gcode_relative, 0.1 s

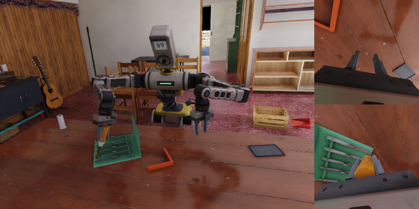R 581 -221 909, 25 -12 -96, 89 -36 27, 33. L 448 257 910, 0 1 -100, -69 72 1, 40. Base. Camera 1347 304 1417, -89 -27 -37, -26 96 -6

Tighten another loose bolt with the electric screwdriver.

T1 G91 G1 X-0.8 Y-6.8 Z3.3 A2.4 B1.1 C2.2 S22.6
